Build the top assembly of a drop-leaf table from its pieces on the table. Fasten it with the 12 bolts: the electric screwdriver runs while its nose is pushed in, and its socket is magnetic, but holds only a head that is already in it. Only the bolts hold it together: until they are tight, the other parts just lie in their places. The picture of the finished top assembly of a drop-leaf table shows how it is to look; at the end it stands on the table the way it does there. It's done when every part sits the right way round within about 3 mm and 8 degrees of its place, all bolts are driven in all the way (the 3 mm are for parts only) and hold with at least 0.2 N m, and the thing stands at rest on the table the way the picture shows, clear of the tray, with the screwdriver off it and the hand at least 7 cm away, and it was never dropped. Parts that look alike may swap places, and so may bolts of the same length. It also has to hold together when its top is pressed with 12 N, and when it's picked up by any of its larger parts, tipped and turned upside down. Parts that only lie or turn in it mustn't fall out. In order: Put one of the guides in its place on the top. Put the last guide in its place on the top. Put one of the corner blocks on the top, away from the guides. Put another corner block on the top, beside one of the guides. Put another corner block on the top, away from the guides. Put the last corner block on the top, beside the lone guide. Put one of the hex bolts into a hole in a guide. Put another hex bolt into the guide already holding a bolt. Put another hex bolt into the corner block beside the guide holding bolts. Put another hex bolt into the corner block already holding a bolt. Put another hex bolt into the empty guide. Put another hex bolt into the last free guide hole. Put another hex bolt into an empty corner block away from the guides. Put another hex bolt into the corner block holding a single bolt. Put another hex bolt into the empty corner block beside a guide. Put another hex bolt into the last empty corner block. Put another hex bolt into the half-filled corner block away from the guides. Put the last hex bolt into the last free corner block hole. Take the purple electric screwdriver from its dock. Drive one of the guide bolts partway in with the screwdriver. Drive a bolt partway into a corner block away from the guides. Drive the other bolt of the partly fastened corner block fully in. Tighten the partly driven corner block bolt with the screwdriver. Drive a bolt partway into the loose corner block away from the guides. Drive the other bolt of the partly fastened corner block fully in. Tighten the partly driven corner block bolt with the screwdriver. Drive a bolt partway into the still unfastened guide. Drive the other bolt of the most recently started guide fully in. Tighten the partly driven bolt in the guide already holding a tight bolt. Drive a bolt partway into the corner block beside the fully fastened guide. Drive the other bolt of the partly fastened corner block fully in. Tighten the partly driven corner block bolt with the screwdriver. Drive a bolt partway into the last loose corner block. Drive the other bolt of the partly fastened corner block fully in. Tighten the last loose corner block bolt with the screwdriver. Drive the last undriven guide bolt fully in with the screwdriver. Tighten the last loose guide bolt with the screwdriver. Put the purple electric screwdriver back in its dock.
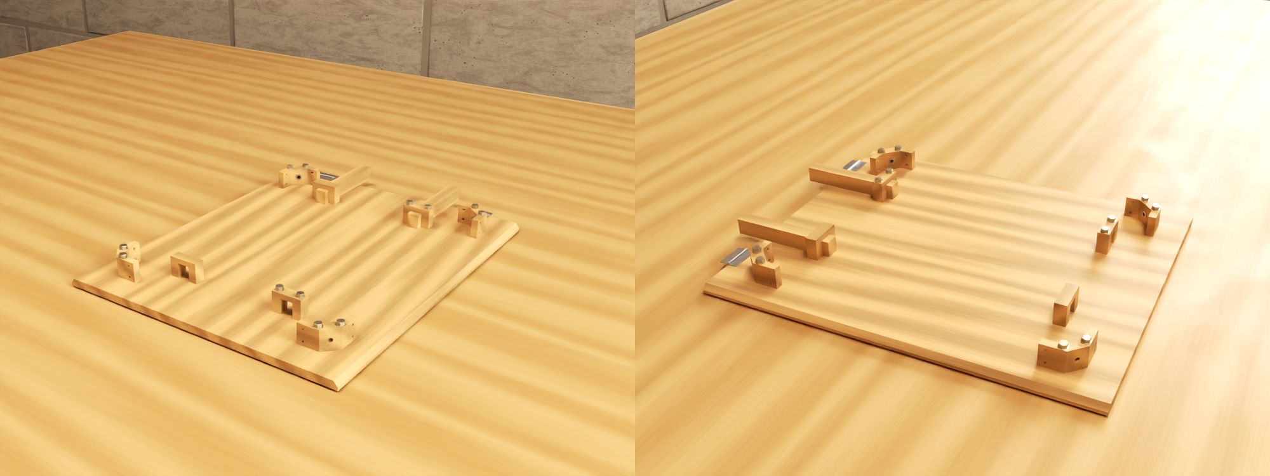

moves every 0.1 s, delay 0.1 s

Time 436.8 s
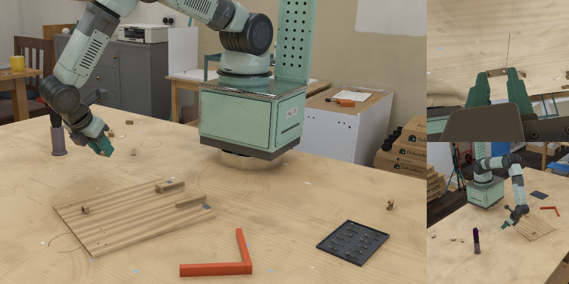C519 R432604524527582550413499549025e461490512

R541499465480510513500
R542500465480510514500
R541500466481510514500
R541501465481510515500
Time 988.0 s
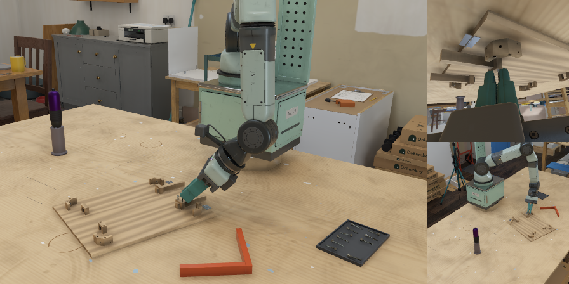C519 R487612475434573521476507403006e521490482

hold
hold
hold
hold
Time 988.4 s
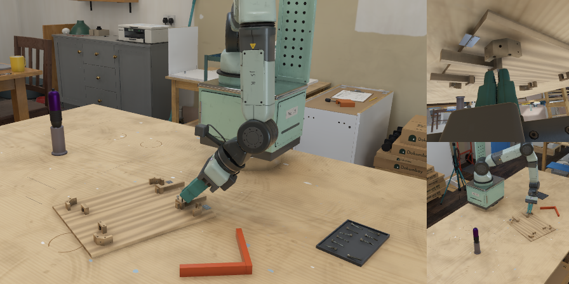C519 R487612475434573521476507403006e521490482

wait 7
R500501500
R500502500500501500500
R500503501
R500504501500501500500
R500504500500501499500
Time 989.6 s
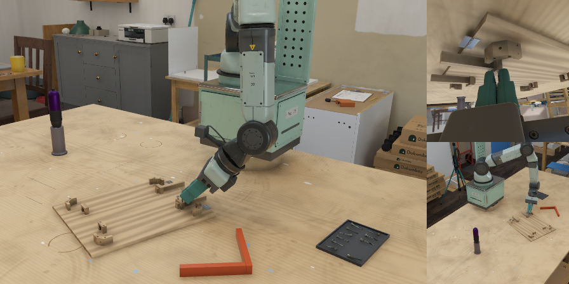C519 R487613475435573522475507403006e521491482

R499503500
R499503500501501499500
R500503500501502500500
R500503500
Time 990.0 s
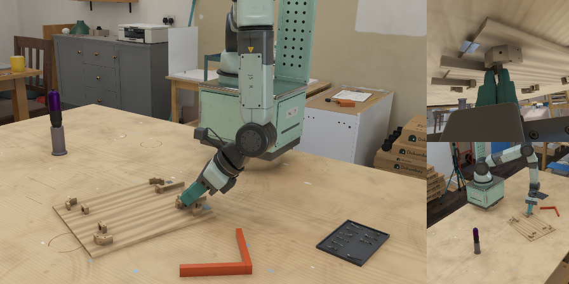C519 R486614475436573523474507404006e520492481

R500502500500500500515
R500502500500500499504
hold
R500500500500500500500
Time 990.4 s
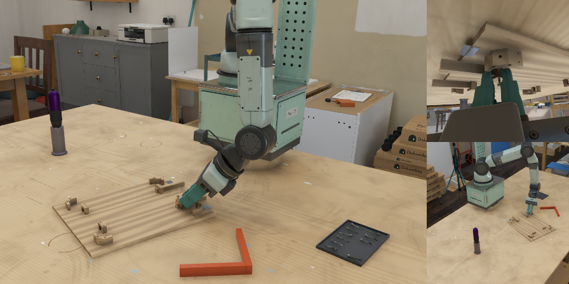C519 R486615475436573524473508404020e520493481

hold
hold
hold
hold
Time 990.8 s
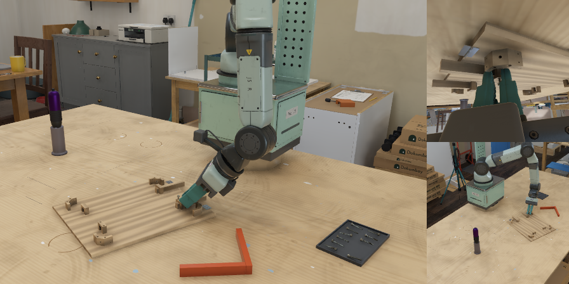C519 R486615475436573524473508404010e520493481

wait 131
R500494500
R502488500500500500505
R513483496499501497500
R526482491498503493500
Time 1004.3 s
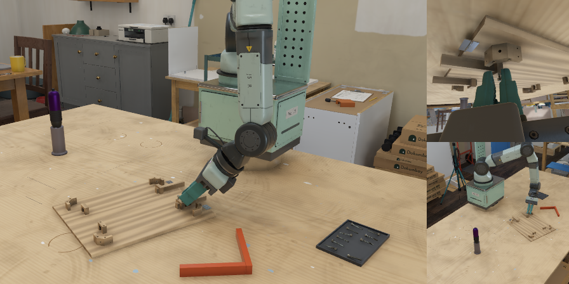C519 R487613475436573524473508404010e520491482

R533485488496505489500
R536490488495506487497
R539493487494507484500
R541495485493508483500
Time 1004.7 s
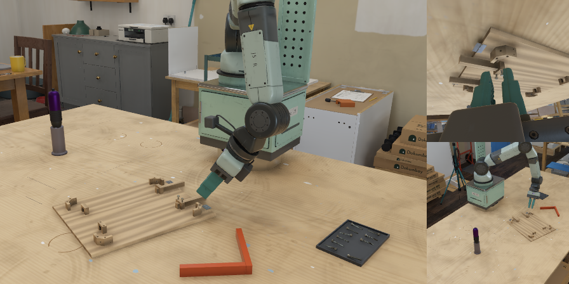C519 R499607471448582523468507405015e518483486

R546496483492508482500
R549496482491509481500
R548497483490509480500
R549497483489509480500
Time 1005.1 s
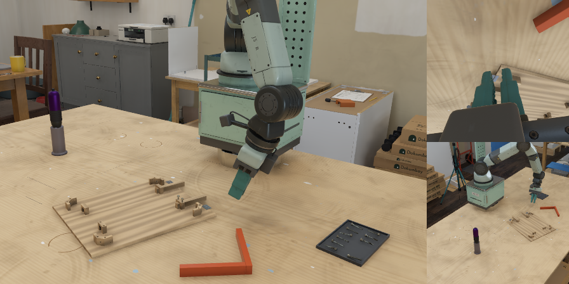C519 R517605464473595518459505409012e514478489

R550497482488508480500
R551498482488508481500
R549499483488509481500
R549500484487509481500
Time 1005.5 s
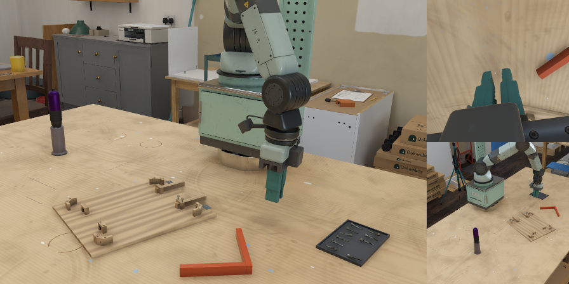C519 R537604457500600503450503414012e511476491

R547502485487508482500
R546505486487507483500
R541508487488507485500
R537511489488506487500
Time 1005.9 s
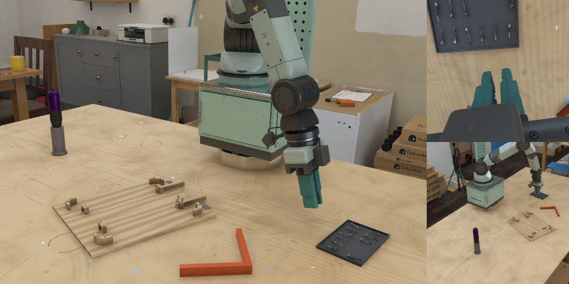C519 R557604450524596484441502420012e516477489

R530514490489505488500
R522516493491504490500
R511515496494503494500e522514493
R504510499497502497500
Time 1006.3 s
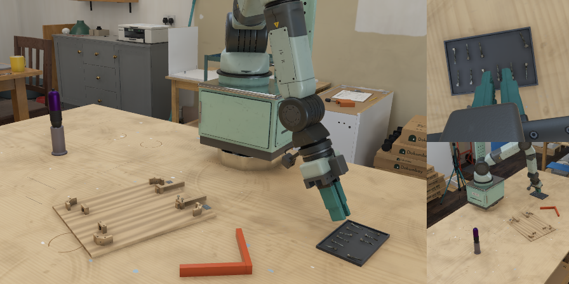C519 R570609446538587468435501424012e529482486

R501505500498501499500
R499503500
hold
hold
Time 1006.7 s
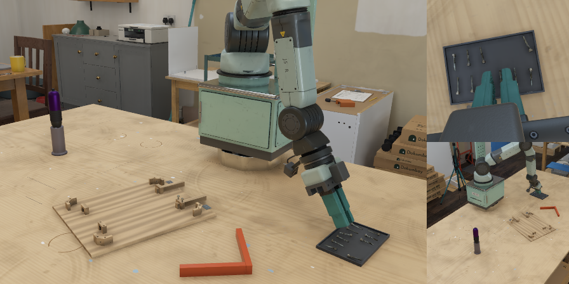C519 R571612446540585464433500425012e533484485

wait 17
R500502500499500498500
R500505501496501495500
R499509501494502493500
R499511501492502491500
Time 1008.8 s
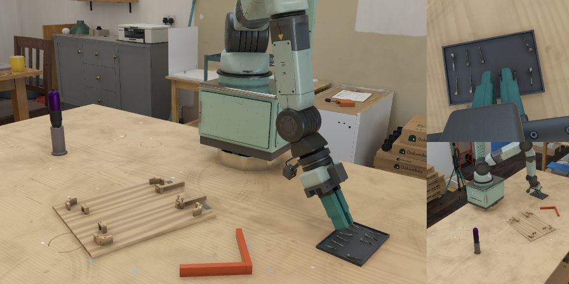C519 R571613446542583462433500426012e532486484

R499511500493502492500
R499509501
R500505500
R500503500
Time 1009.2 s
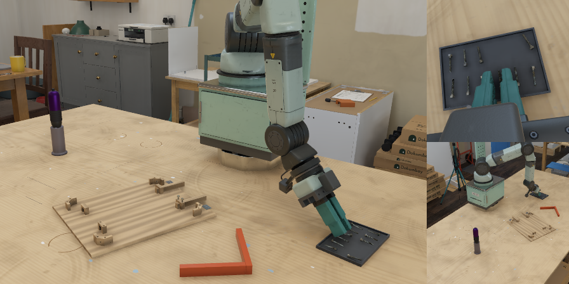C519 R570617446549575454431500427012e531493481

hold
R500501500
hold
hold
hold
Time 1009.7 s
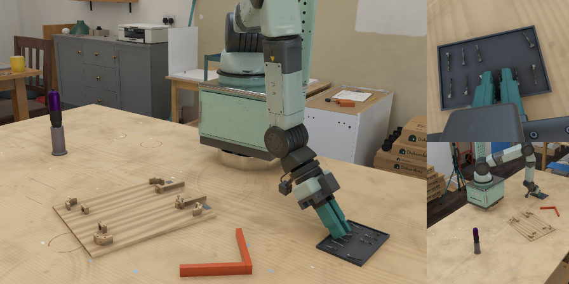C519 R570618446549575454431500427012e531494480

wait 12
R500501500
hold
R500501500
R500501500
R500502500
hold
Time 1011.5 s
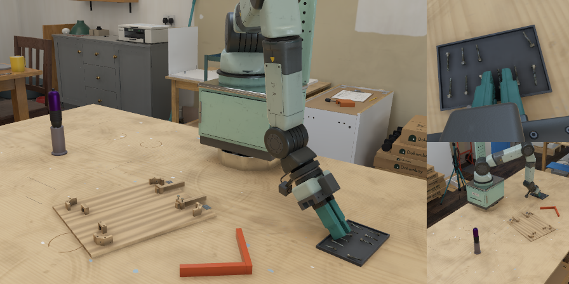C519 R570619446549575454431500427012e531494480

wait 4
R500502500500500500488
hold
R500501500
hold
hold
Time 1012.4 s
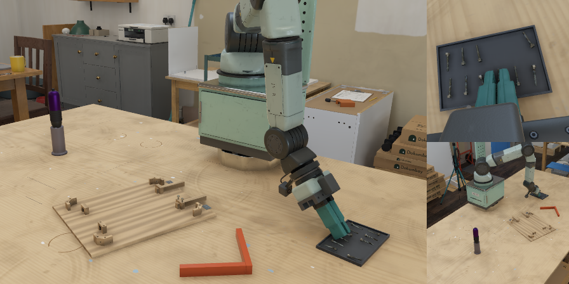C519 R570619446549574454431500427006e531494480

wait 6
Re478505497
hold
R499501500
hold
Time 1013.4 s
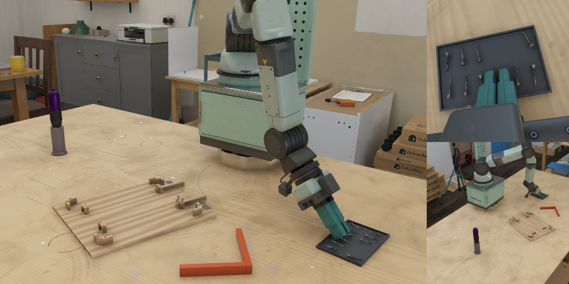C519 R570619446549574454431500427006e525495480

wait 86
R500498500
R499492500
R497482501501500501500
R492472503503500504500
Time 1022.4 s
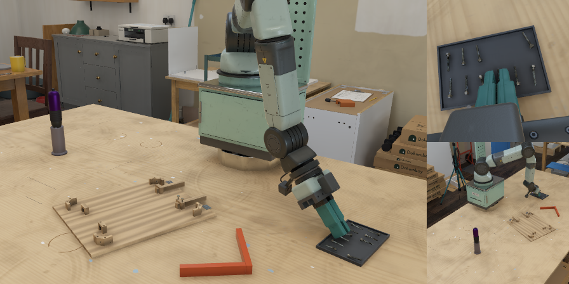C519 R570618446549574454431500427006e525494480

R485469504507501507500
R478474505510501510500
R473482507512501512500
R469486508513501513500
